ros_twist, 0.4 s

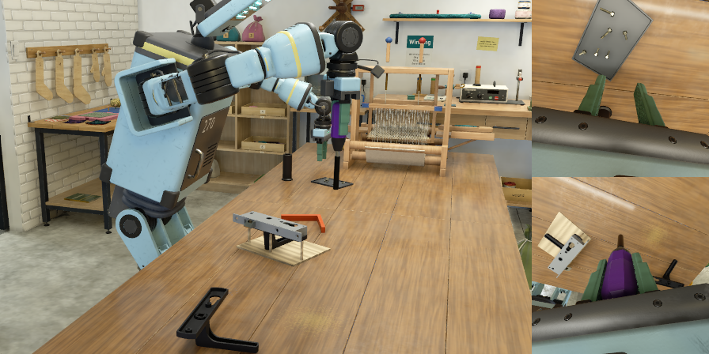R 531 -349 403, 0 0 -100, 50 -86 0, 34. L 339 652 115, 0 0 -100, -15 -99 0, 42. Base. Camera 706 -1750 637, -24 94 -24, 97 24 1

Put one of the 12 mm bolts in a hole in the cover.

right_twist: {linear: {x: 0.000, y: 0.000, z: 0.000}, angular: {x: 0.00, y: 0.00, z: 0.00}}
right_gripper: {position: 0.000}
left_twist: {linear: {x: 0.105, y: -0.004, z: -0.105}, angular: {x: 0.01, y: 0.00, z: 0.96}}
left_gripper: {position: 0.042}
cmd_vel: {linear: {x: 0.000, y: 0.000}, angular: {z: 0.000}}
